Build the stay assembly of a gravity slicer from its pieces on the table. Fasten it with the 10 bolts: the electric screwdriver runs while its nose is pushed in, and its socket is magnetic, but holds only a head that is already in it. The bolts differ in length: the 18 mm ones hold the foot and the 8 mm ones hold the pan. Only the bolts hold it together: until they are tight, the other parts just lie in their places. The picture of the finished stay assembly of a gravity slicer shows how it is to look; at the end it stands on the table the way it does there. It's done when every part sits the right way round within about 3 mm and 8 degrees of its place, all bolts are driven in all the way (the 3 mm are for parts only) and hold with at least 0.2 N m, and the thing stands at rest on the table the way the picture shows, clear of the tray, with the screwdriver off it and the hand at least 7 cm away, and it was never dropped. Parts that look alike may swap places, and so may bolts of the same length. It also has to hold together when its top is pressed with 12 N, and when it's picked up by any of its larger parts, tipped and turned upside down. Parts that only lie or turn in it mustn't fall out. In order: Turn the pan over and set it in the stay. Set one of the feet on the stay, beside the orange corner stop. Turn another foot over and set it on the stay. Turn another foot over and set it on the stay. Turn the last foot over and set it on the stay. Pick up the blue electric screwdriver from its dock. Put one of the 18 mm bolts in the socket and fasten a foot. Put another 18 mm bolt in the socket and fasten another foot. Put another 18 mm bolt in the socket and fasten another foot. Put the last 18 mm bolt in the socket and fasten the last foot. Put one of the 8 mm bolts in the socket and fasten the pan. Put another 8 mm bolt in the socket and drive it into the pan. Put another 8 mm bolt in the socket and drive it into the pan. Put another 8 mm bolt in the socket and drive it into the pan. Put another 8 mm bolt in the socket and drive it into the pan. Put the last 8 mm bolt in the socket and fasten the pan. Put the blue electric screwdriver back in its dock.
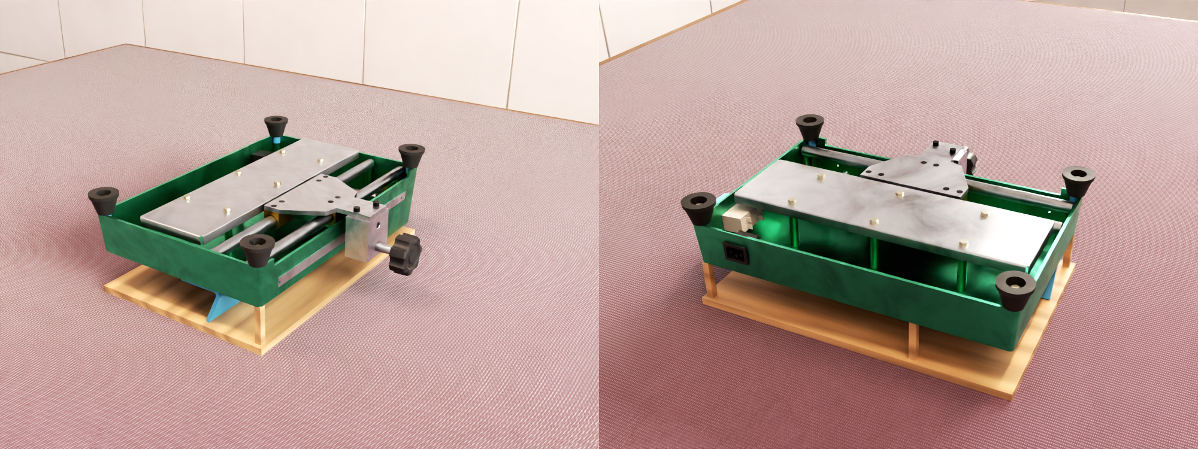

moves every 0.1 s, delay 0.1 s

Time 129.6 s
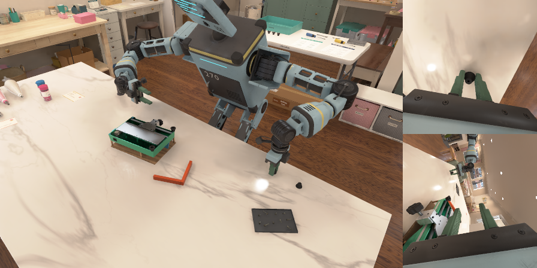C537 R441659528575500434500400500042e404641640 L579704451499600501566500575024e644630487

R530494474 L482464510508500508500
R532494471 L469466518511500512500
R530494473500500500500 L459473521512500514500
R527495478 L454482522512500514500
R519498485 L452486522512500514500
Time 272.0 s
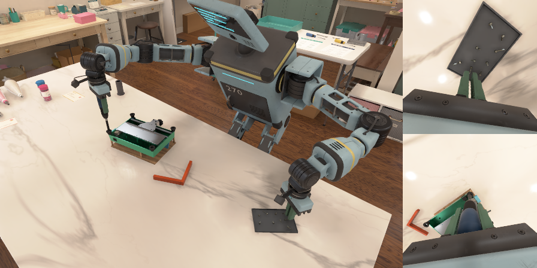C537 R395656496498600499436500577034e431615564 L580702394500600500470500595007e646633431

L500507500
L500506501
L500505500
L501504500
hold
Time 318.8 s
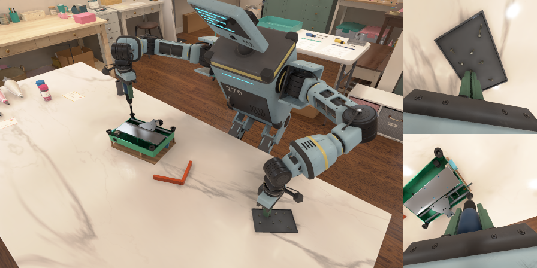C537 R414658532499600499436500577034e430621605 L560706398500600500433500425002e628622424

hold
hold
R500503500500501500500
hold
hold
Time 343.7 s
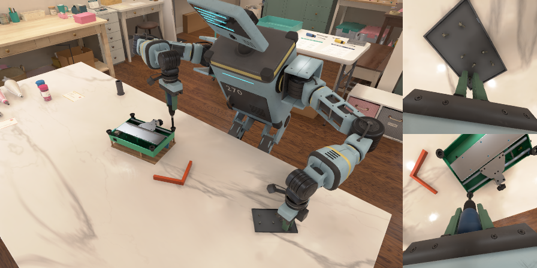C537 R468656503499600499436500577034e431609569 L577706385499600500576501565013e639636428

hold
hold
R501500501
R500500501
hold
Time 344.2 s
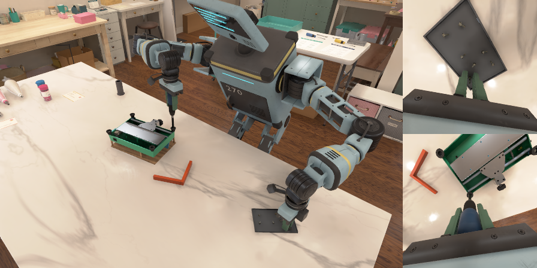C537 R469656503498600498436500577034e431608570 L577706385499600500576501565013e639636428

R499500499
hold
R500501499
hold
R501501500
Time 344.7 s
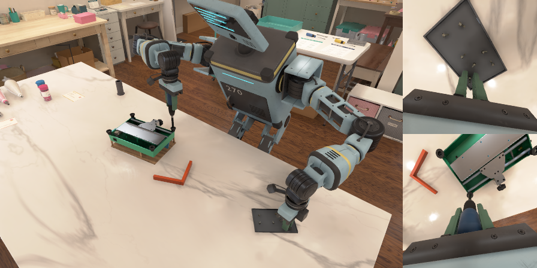C537 R468656503499600499436500577034e431609570 L577706385499600500576501565013e639636428

hold
hold
hold
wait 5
L501501500500500499494
hold
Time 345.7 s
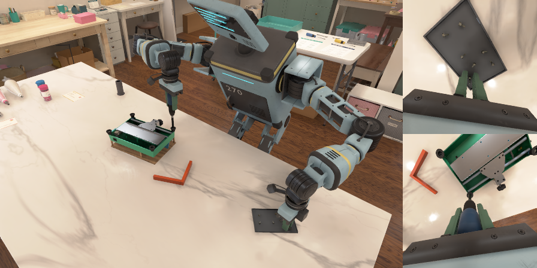C537 R468656503498600499436500577034e431609569 L577706385499600500576501565012e639636428

L500501500500500500500
hold
hold
L499500500500499500497
L499500500500495500500
L498499500500488500500
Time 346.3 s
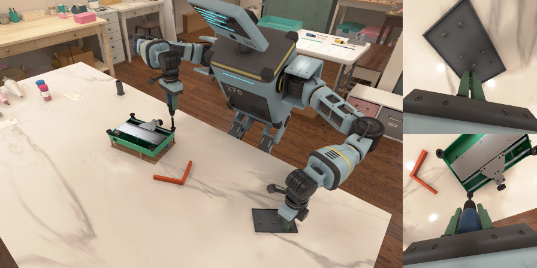C537 R468656503498600499436500577034e431609569 L577706386500600500575500567006e639636428

L498499501500481500505
L498499502500476500500e499497499
L497500502500475501500
L498500502500478501500
L499501501500484500500
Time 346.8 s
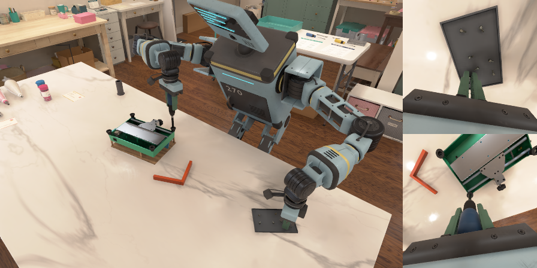C537 R468656503498600499436500577034e431609569 L576706387499600500543500590006e639635428

L500501500500492500500
L500501500500497500500
hold
hold
hold
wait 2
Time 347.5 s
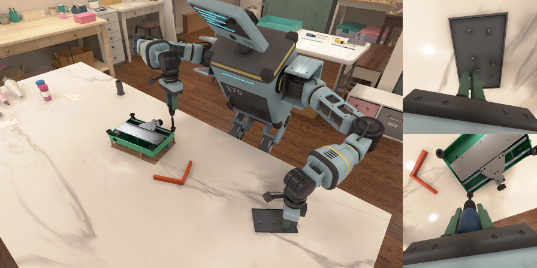C537 R468656503498600499436500577034e431609569 L576706387500600500533500595006e639636428

L500501501500500500514
L500501501500500500506
L500501500
hold
L500500499
L500498499
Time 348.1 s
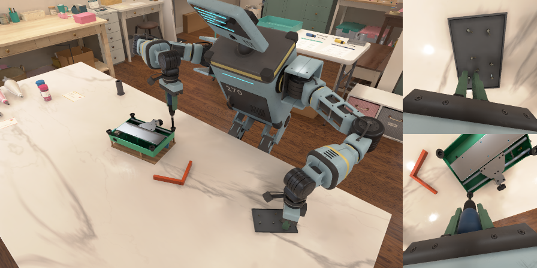C537 R468656503498600499436500577034e431609569 L576706387500600500533500595012e639636428

L500495499
L500490500500498500500
L503489500500494500500
L508493499500489500500
L511498498500486500500
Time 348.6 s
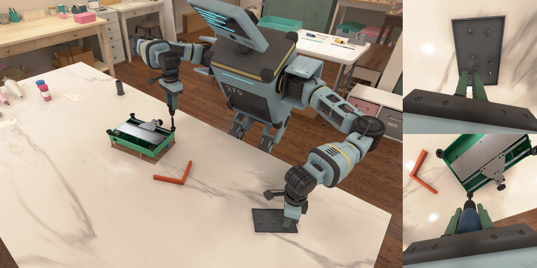C537 R468656503498600499436500577034e431609569 L576703387500600500529500596012e640635428

L509500498500489500500
L505501499500494500500
L502500500500497500500
L501500500
hold
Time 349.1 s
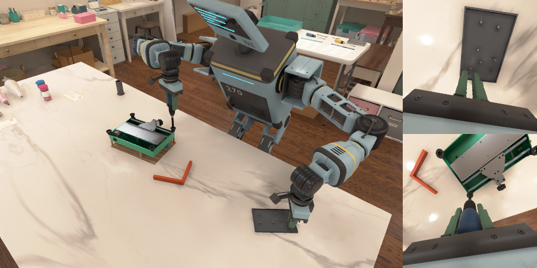C537 R468656503498600499436500577034e431609569 L580702386500600500513500599012e642634429

L500500500500500500496
hold
hold
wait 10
L500501500
L500502500500501500500
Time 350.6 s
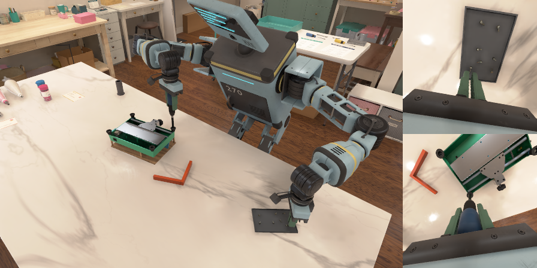C537 R468656503498600499436500577034e431609569 L580702386500600500512500599006e643634429

L500504500
L499505500501502500500
L499506500
L500506500
L500505500
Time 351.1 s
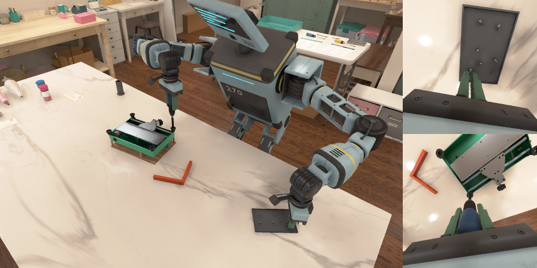C537 R468656503498600499436500577034e431609569 L580705387500600501515499599006e642635429

L500504500
L500503500
L501502500
hold
hold
hold
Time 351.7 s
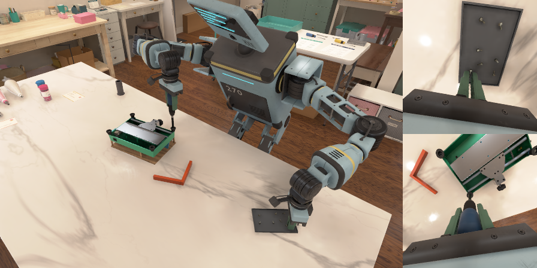C537 R468656503498600499436500577034e431609569 L580706387499600500515500599006e642636429

hold
hold
hold
L500500500500500500494
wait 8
R500503500
R500504500
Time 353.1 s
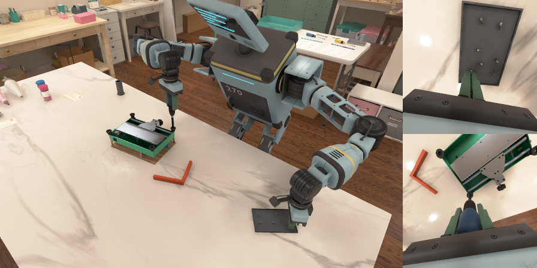C537 R468656503498600499436500577034e431609569 L580706387499600500515500599002e642636429

R500504500
hold
hold
R500504500
hold
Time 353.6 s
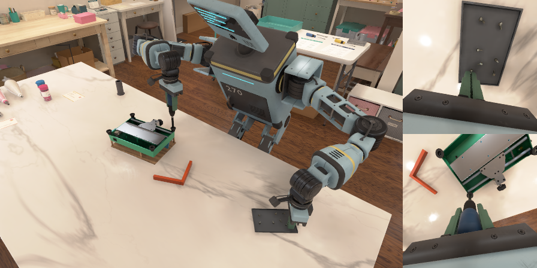C537 R468656503498600499436500577034e431609569 L580706387499600500515500599002e642636429

hold
hold
hold
hold
R500504500
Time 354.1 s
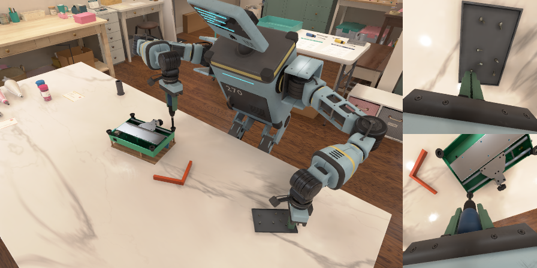C537 R468656503498600499436500577034e431609569 L580706387499600500515500599002e642636429

hold
hold
hold
hold
hold
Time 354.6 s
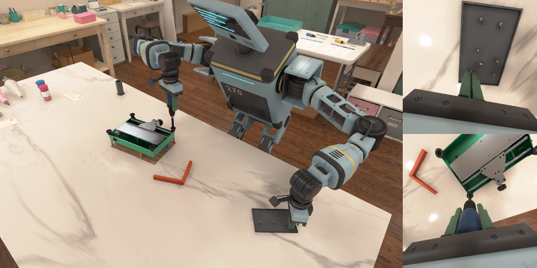C537 R468657503498600499436500577034e431609570 L580706387499600500515500599002e642636429

hold
hold
hold
hold
hold
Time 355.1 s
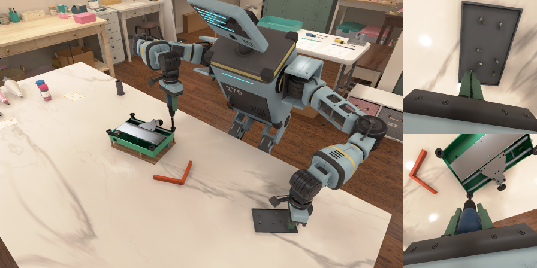C537 R468657503498600499436500577034e431609570 L580706387499600500515500599002e642636429

R500504499
hold
hold
R500503500
hold
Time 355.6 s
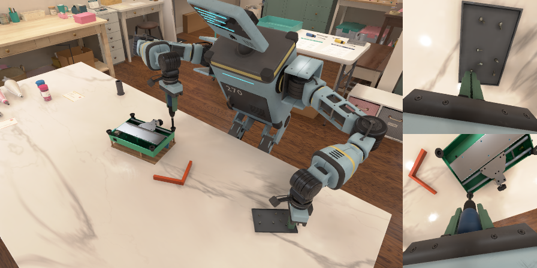C537 R468657503498600499436500577034e431610569 L580706387499600500515500599002e642636429

R500504500
hold
hold
hold
hold
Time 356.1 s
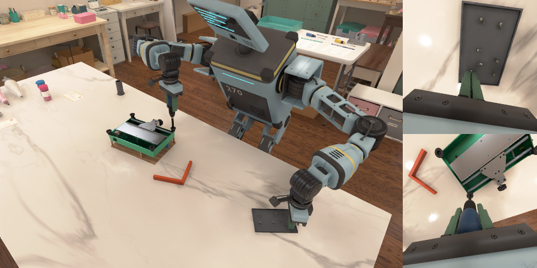C537 R468657503498600499436500577034e431610569 L580706387499600500515500599002e642636429

hold
hold
R500504499
hold
hold
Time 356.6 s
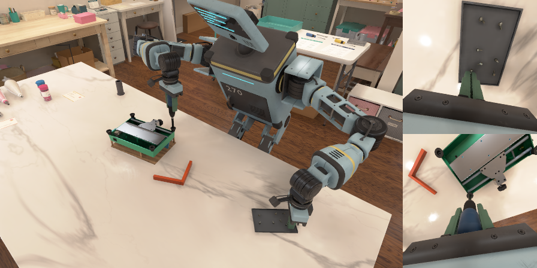C537 R468658503498600499436500577034e431610569 L580706387499600500515500599002e642636429

hold
R500503500
R500504500
hold
hold
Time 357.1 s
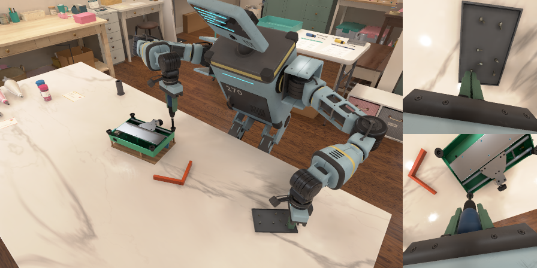C537 R468658503498600499436500577034e431610569 L580706387499600500515500599002e642636429

hold
R499504500
R500504500
hold
hold
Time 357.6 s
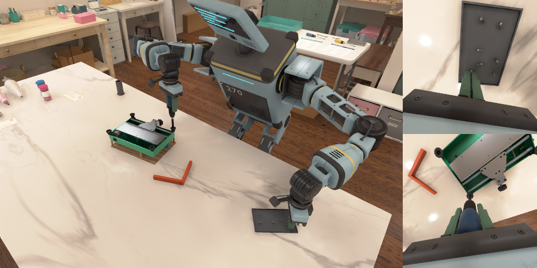C537 R468658503499600499436500577034e431610570 L580706387499600500515500599002e642636429

R500504500
hold
hold
hold
hold
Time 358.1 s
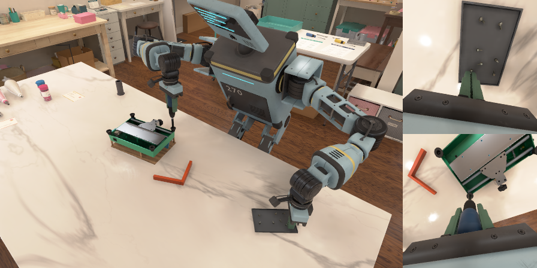C537 R468658503498600499436500577034e431610569 L580706387499600500515500599002e642636429

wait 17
R501502500 L500499499
R500498500 L500494499
R500491500 L499486501501501501500
R499479501 L497476503504503503500
R502466499e505482499 L491470509507504506500
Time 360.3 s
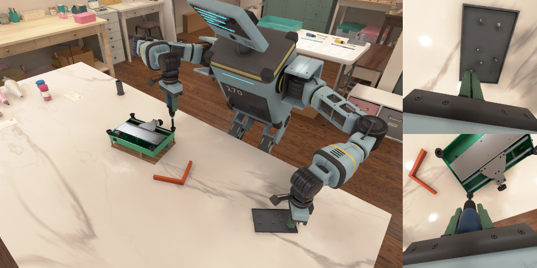C537 R468657503499600499436500577034e431610569 L580703387499600501515499599002e642635429

R510463490 L478474523511507512500e501493500
R518468480 L465482536515510516500
R526481472 L459488540516511518500
R531493467 L458492542516511519500
R534497466 L459491542515510520500
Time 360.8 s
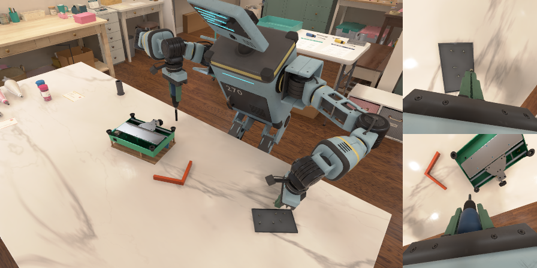C537 R475641495499600499436500577034e436600560 L566691401479595524532484593002e642633429

R535497467e524491462 L460491542514509521500
R536497467 L460492542514509521500
R535496469 L460493540513508521500e491510497
R530498472 L460493540513507522500
R524498477 L460492540512507522500
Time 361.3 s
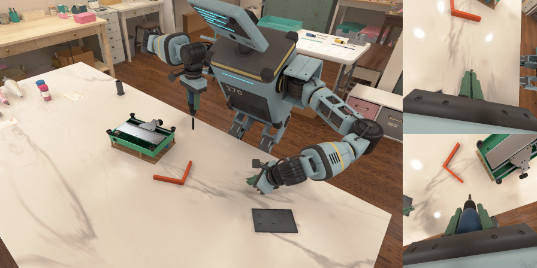C537 R494640477499600499436500577034e450596538 L544686423453571553555477580002e638638428

R517499485 L460493542511506522500
R510499491 L460494543511505522500
L461493541511504522500e481525500
L462492540510503522500
L463493539510502522500
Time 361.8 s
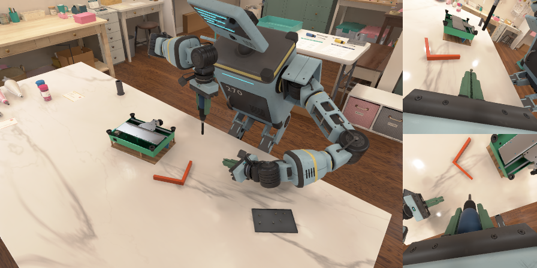C537 R503639469499600499436500577034e457596530 L523682446438535571572488569002e630650427

L464496539509502519500
L468497534505501512500e475525504
Re501497501 L474498529502500506500
L484499520501500502500
L492499512
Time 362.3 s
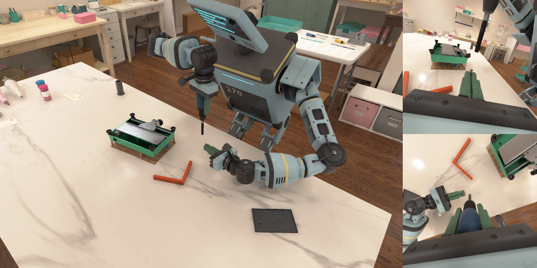C537 R502639469499600499436500577034e457596530 L504680465434507575575500566002e617664430

L497500505
L499500501
hold
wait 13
R501501500
R501502499
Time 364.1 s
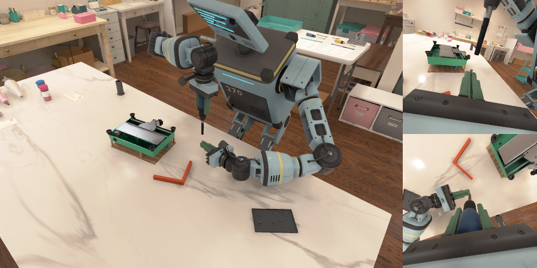C537 R502639469499600499436500577034e457596531 L502680469434507575575500566002e615665430

R501505499
R501508499
R500511500
R499512500
R499509500
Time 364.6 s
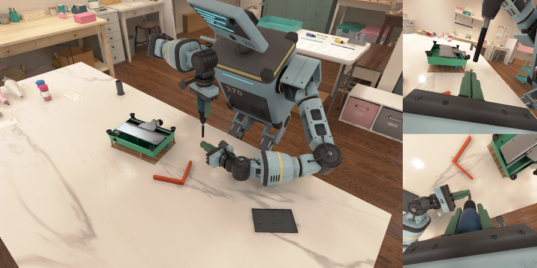C537 R503643469499600499436500577034e457597530 L502680469434507575575500566002e615665430

R500505500
R500503499
R500503499
R500503500
R500502500
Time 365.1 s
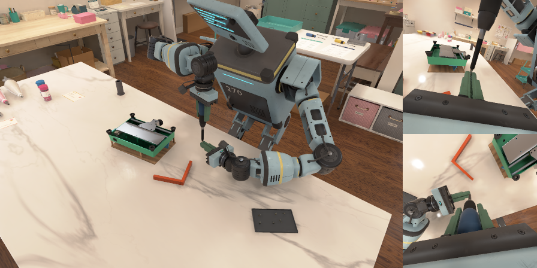C537 R503647468499600499436500577034e456599530 L502680469434507575575500566002e615665430

R499502500
R499502501 L500499500
R499503501
R500503501
R500504500
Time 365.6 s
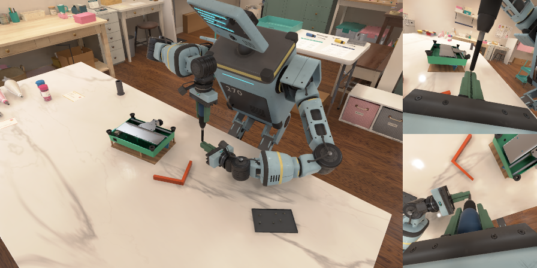C537 R502648469499600498436501577034e456600530 L502680469434508575575500566002e615665430

R500504500
R500504500
R500505501
R500505501
R500505500
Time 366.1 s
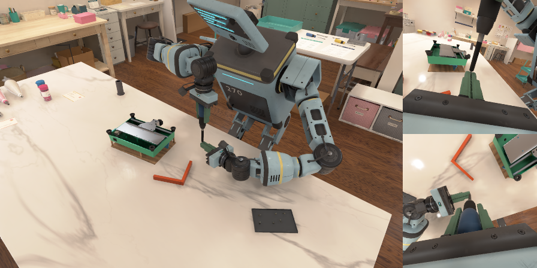C537 R502649468499600498436501577034e456600530 L502680469434508575575500566001e615665430

hold
hold
hold
R500501501
R500500501
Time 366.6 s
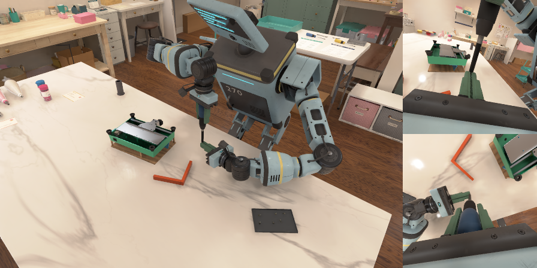C537 R502649468499600498436500577034e456601529 L502680469434508575575500566002e614665430

R500499501
R500499501
hold
hold
hold
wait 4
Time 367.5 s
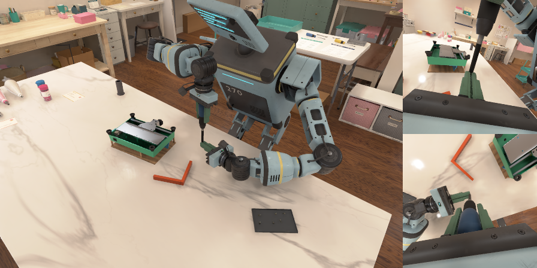C537 R502649469499600498436501577034e456600530 L502680469434507575575500566002e614665430

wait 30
L500500500500500500514
hold
hold
hold
L501500499
R499495499 L503500496
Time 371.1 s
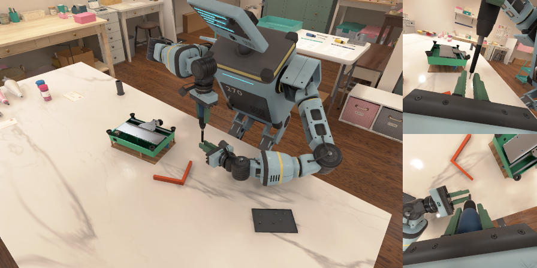C537 R502649469499600499436500577034e456601530 L502679469434507575575500566016e614665430

R497491499 L507500492
R490488499 L515500484498500499503
R480487499 L523500476496500498496
R469488499 L529501470491500494500
R460492497e488499514 L533504466486501491492
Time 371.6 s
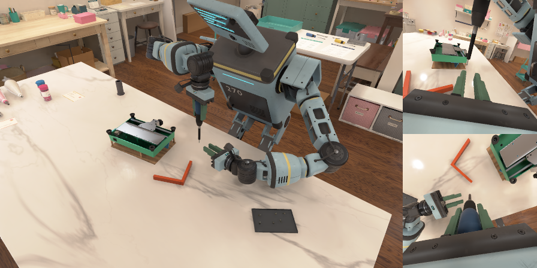C537 R498645468499600499436500577034e455599531 L509679461434510575575501566018e620662429

R454496497 L535504463483502489500e523466494
R453498498500501500500 L537504462482501488500
R454499499 L536502461482501487500
R455500499 L534503462482502487500
R455500499 L533503461481502487500
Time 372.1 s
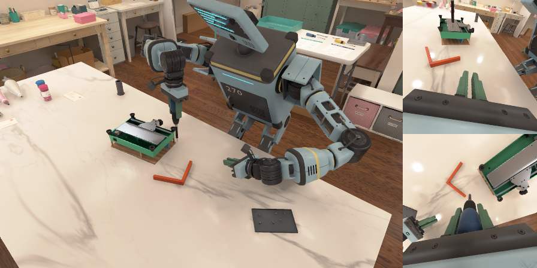C537 R473643467499600499437500577034e447601539 L528681441441545567577505564010e633646427

R454502499 L535504459481503486503
R461508499 L536504459481503486503
R470513499 L535505460481503486497e506483500
R482513499 L536505460481503486500
R490510500 L538504457480503485500
